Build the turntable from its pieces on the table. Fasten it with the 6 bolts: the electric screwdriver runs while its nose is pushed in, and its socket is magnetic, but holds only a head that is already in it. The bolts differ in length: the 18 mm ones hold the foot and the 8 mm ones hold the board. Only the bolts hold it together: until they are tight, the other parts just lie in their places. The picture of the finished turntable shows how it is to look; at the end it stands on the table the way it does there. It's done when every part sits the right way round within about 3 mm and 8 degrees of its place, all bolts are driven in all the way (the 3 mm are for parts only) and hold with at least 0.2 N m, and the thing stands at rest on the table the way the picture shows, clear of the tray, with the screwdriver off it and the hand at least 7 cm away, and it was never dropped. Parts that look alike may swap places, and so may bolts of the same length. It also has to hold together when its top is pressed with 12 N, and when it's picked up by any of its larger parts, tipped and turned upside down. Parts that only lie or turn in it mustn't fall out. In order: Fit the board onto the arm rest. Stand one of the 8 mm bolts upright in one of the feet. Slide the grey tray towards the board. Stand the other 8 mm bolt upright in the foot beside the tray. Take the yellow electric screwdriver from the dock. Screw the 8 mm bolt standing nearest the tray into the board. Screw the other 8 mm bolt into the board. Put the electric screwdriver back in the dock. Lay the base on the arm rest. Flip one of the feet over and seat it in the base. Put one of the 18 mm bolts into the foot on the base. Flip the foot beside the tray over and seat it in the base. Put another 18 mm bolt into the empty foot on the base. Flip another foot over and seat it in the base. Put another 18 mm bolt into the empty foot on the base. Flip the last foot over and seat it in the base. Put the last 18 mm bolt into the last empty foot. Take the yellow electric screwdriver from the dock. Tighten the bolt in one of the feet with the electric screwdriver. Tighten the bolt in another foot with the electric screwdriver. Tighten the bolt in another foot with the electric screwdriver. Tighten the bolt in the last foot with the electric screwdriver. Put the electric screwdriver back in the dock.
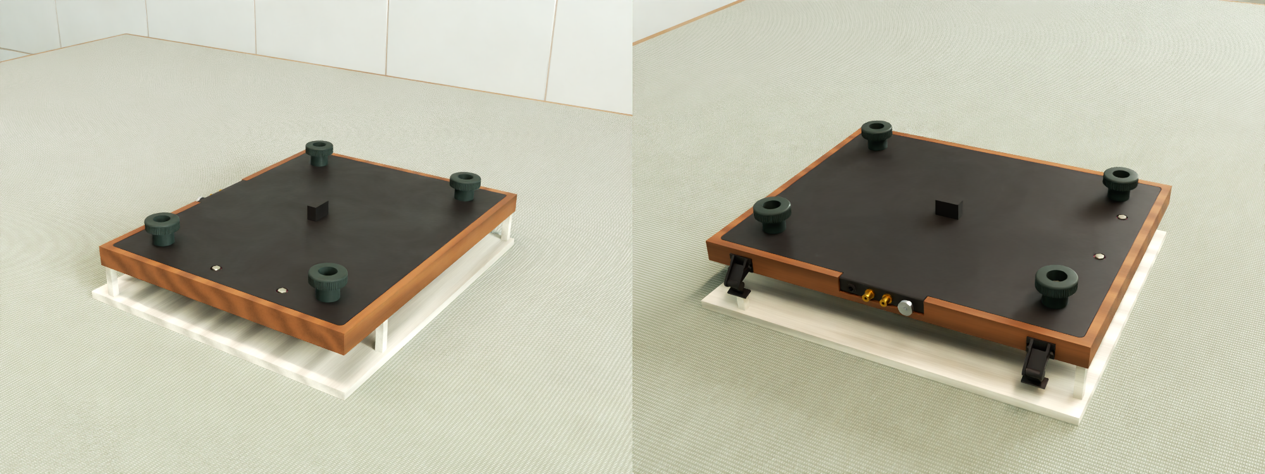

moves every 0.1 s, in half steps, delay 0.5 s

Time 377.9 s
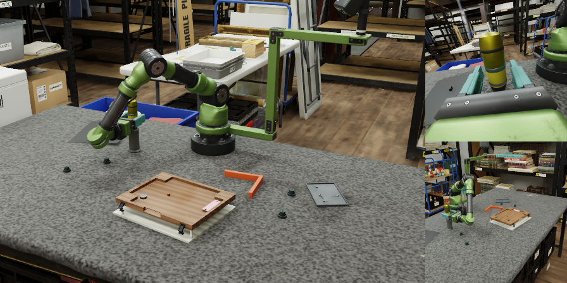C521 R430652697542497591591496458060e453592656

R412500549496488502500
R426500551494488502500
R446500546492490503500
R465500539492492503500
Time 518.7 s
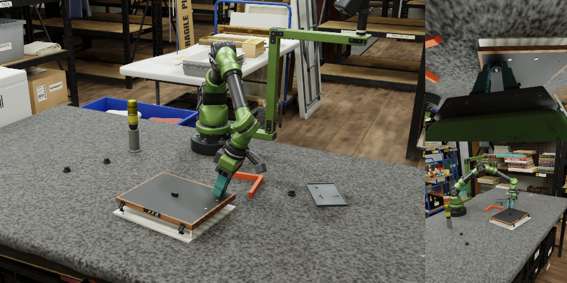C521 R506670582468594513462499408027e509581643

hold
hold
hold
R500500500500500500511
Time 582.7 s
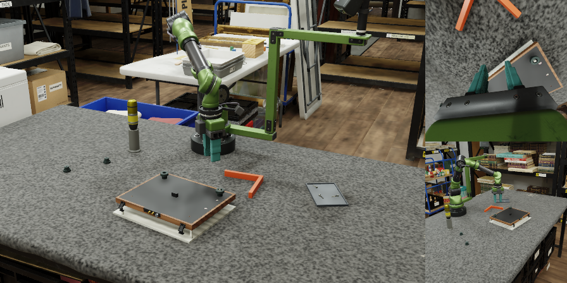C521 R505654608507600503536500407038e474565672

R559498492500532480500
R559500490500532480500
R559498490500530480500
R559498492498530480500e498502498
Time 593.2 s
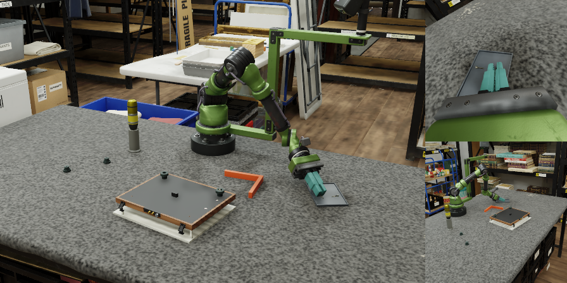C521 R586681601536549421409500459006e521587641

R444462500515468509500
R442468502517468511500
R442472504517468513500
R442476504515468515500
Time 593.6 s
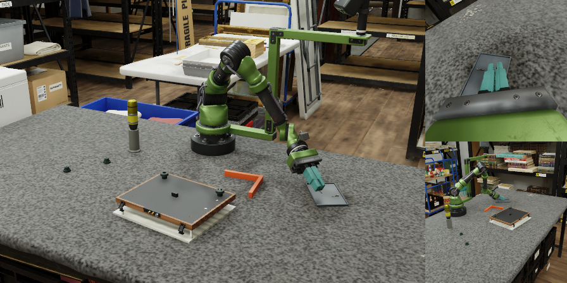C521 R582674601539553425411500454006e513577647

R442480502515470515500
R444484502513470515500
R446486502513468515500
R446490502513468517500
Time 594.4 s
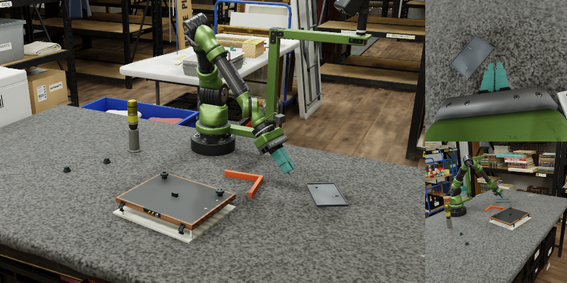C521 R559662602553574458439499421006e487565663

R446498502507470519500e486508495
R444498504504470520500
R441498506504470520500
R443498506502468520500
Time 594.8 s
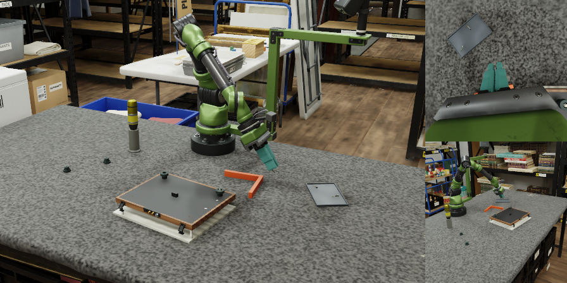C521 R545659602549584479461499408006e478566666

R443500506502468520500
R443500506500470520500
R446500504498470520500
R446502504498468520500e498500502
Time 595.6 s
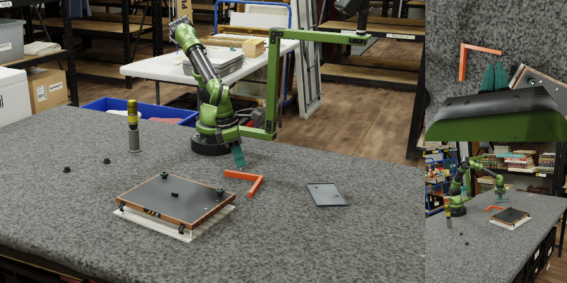C521 R521659605527596501507499400006e476566666

R445500508492468519500
R445500510491470519500e500488526
R443500510489470517500
R443498510489468517500
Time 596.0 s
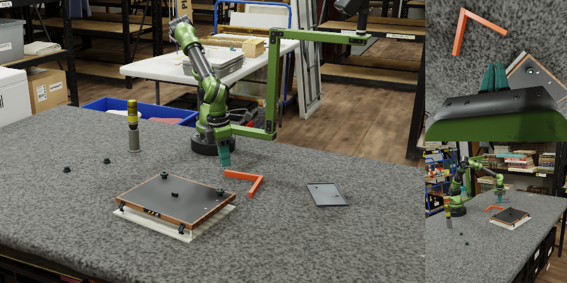C521 R509659606512599503530500405006e477565668

R443496508489468517500
R441494508489470515500
R441494508487470515500
R441494508485470515500
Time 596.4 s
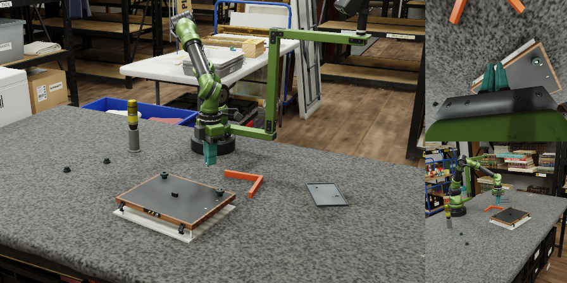C521 R497659608497600498551500414006e477562674

R441496508485470513500
R443494508485468511500
R445496508485470511500
R455508507487476509500
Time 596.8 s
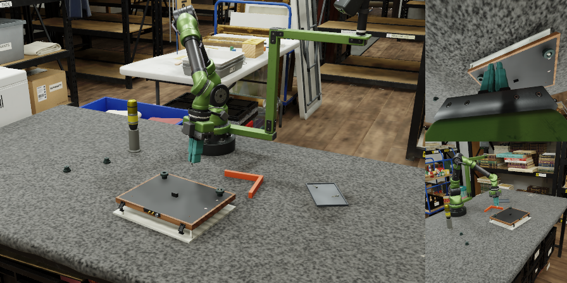C521 R484658609487598487570500429006e479559682

R468518504490484505500
R482522503494492502500
R494522502
R500516500
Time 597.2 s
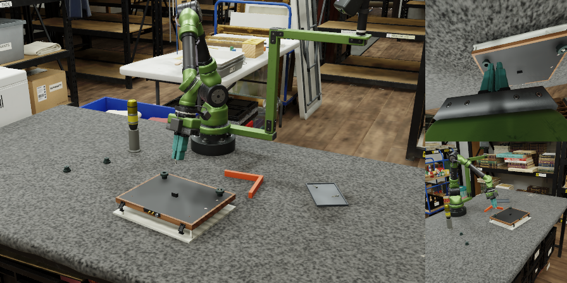C521 R473657611483595475583500444006e482557689

R500508500
R500504500
R500504500
hold
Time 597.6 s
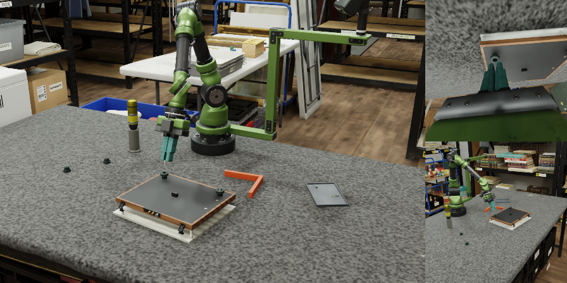C521 R466660612483592465590500456006e480556691

hold
hold
hold
hold
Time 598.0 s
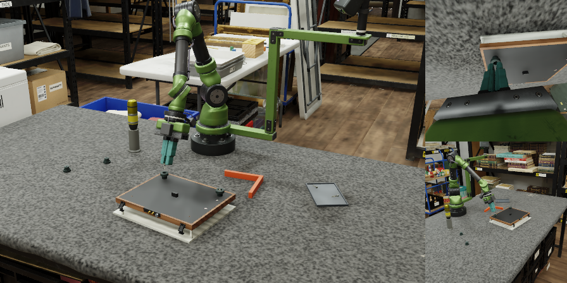C521 R466662612483592465590500456006e479557690

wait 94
R500502500500500502500
R498506500502500504500
R498508500
R498512500
R498514500
R500512500
R500510500
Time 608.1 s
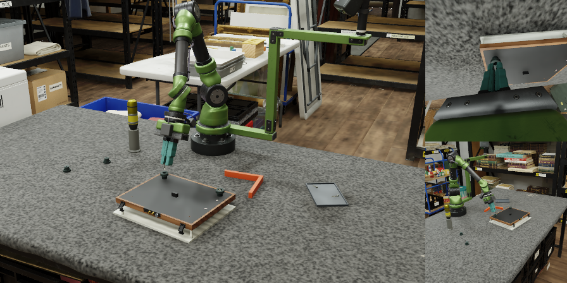C521 R466663612482592465590501456006e480557689

R500506500
R500504500
R500504500
R500506500e492504497
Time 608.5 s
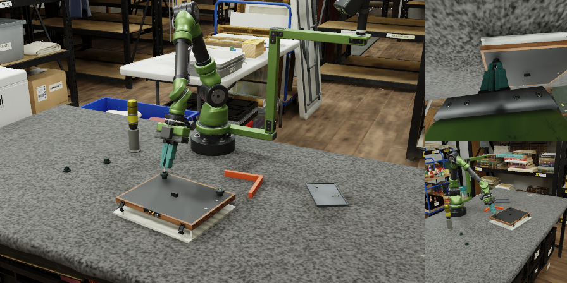C521 R466665612481592466590502456006e478558687

hold
R500504500
hold
R500502500
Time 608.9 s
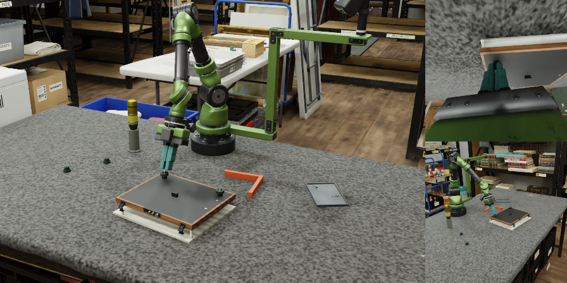C521 R466666612481592466590502456006e478558686

hold
hold
hold
hold
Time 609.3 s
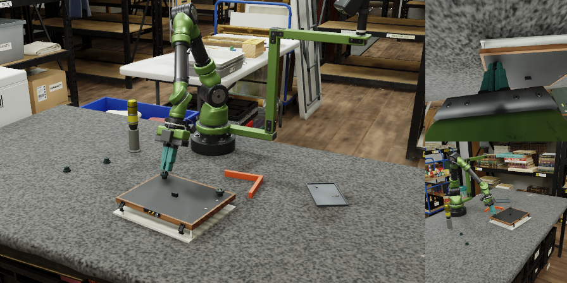C521 R466667612481592466590502456006e477559686

hold
hold
hold
hold
hold
R500500502
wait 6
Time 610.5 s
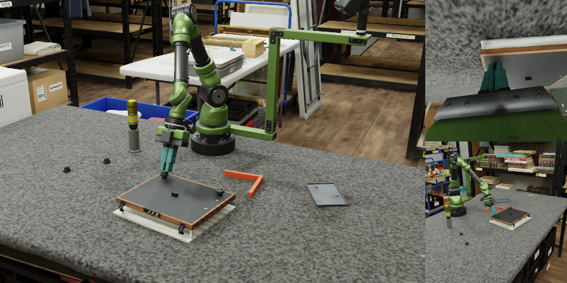C521 R466668612481592466590502456006e477559686

hold
hold
R500500500500500500520
hold
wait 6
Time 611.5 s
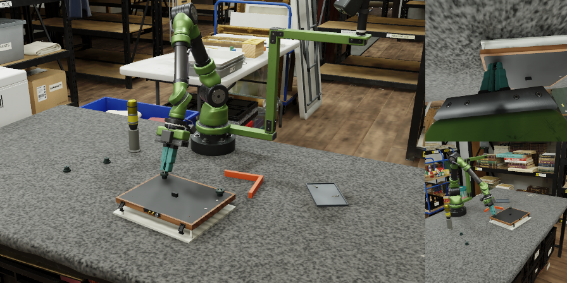C521 R466668612481592466590502456016e477559686

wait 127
R500498500500502500500
R498494498500510500500
R496494496502520500512
R496496494502530498500
R496498494502534496500
R497498492502534496500
R496498494500534498500
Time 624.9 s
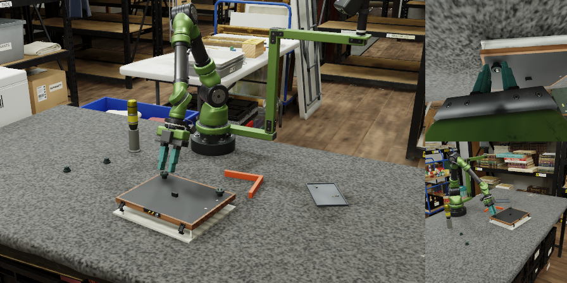C521 R466667612481592466589502454026e478558686

R497498492500534498500
R499502492500532498500
R496508494502528498500
R496512496500520498500
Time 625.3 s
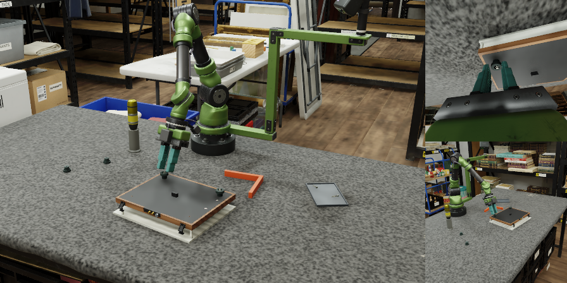C521 R465666611476593472577501436037e478559682

R498516498
R498514498500502500500
R500512500
R500508500
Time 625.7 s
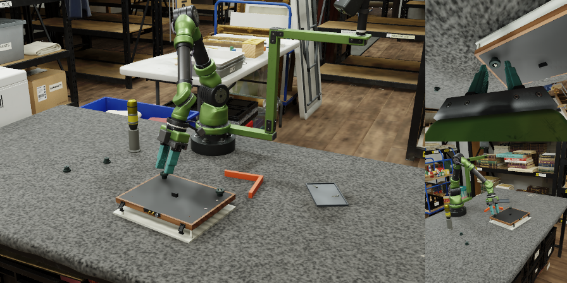C521 R464667609471593479559500420038e478561678

hold
hold
hold
hold
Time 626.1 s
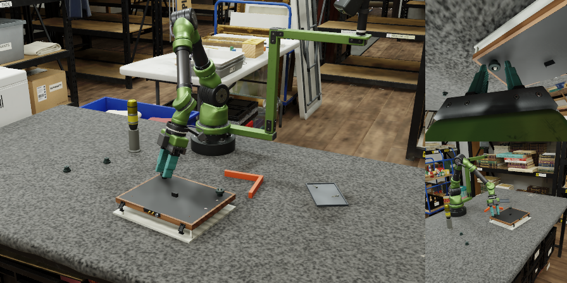C521 R464669608471594481554500416038e477562675

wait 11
R500500502500500500491
hold
R500500500
hold
hold
hold
hold
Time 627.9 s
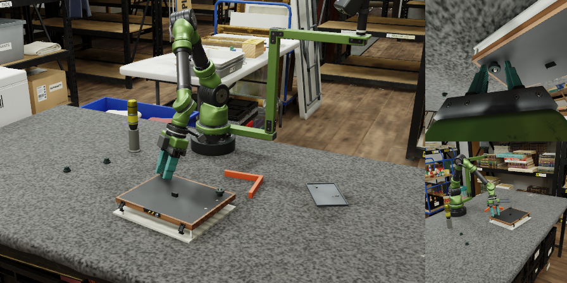C521 R464670609471594481554500416038e477562675

hold
hold
hold
hold
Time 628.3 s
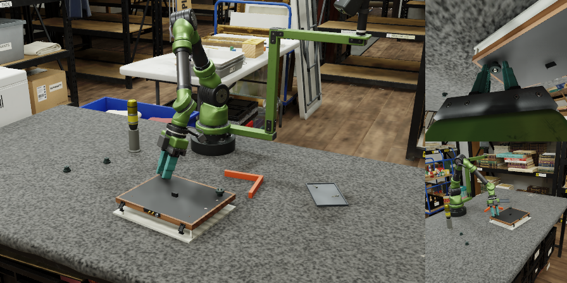C521 R464670609471594481554500416029e477562675

hold
hold
R500500500500500500509
hold
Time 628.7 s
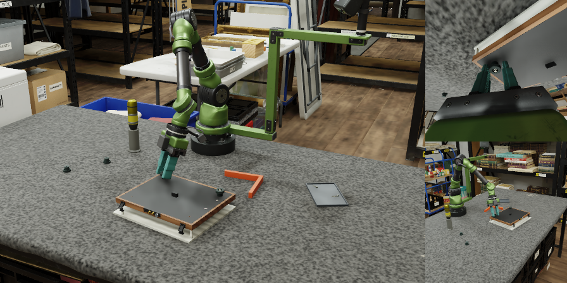C521 R464670609471594481554500416029e477562675

hold
hold
hold
hold
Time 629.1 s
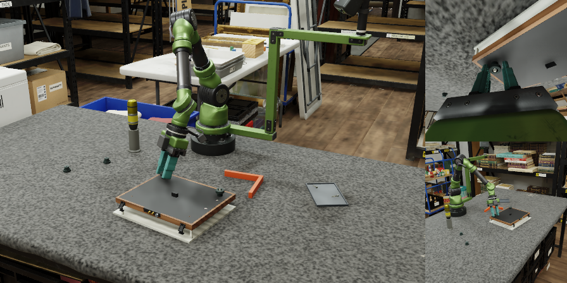C521 R464670609471594481554500416029e477562675

hold
hold
hold
hold
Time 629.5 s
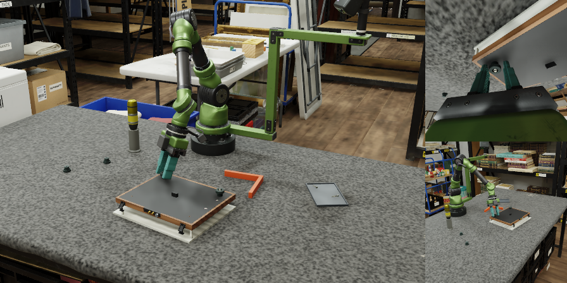C521 R464670609471594481554500416038e477562675

hold
hold
hold
hold
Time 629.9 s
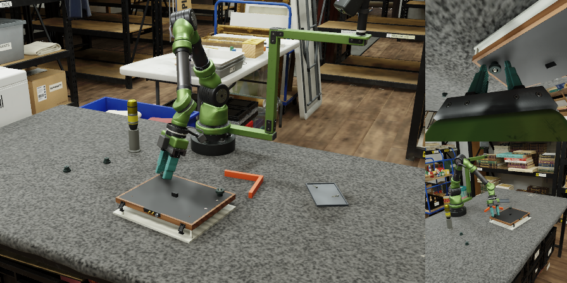C521 R464670609471594481554500416038e477562675

hold
hold
hold
hold
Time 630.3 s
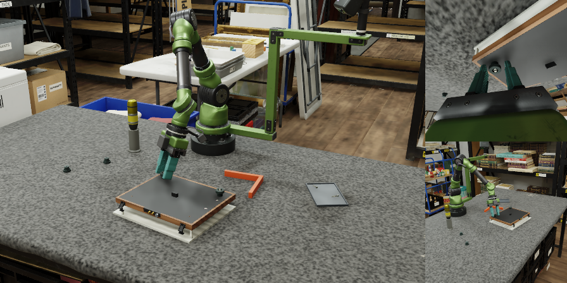C521 R464670609471594481554500416038e477562675

hold
hold
hold
hold
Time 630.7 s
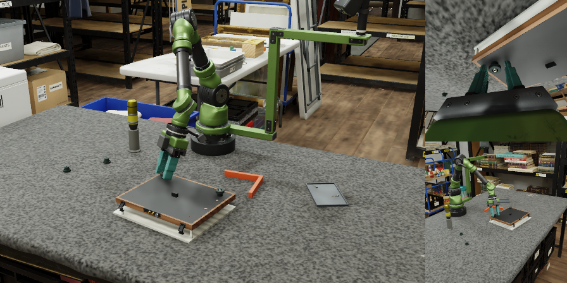C521 R464670609471594481554500416038e477562675

hold
hold
hold
hold
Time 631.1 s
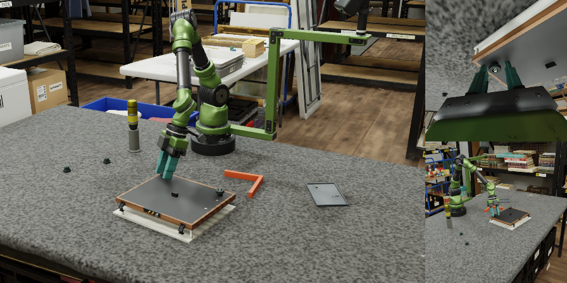C521 R464670609471594481554500416038e477562675

hold
hold
hold
hold
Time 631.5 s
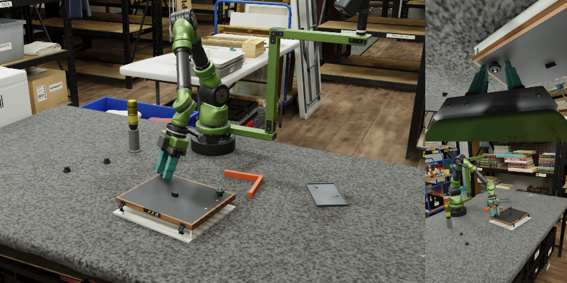C521 R464670609471594481554500416038e477562675

hold
hold
hold
hold
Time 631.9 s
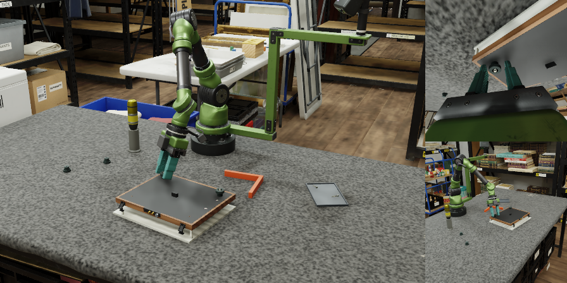C521 R464670609471594481554500416038e477562675

hold
hold
hold
hold
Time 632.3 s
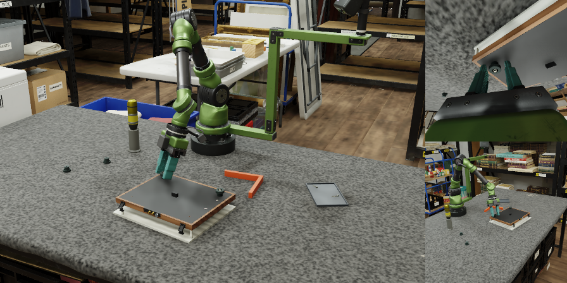C521 R464670609471594481554500416038e477562675

hold
hold
hold
hold
